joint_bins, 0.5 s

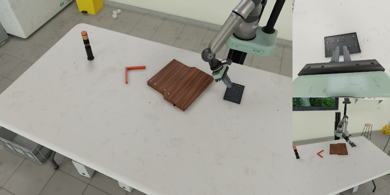R joints 1 44 -20 93 60 73 43, 596 14 814, 4 69 -72, 100 -6 0, 12. Torso joints 401. Base. Camera 1635 2 1849, -56 -29 -77, -42 91 -3

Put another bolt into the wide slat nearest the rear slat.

132 128 136 143 144 126 116 28 128 128 128 128
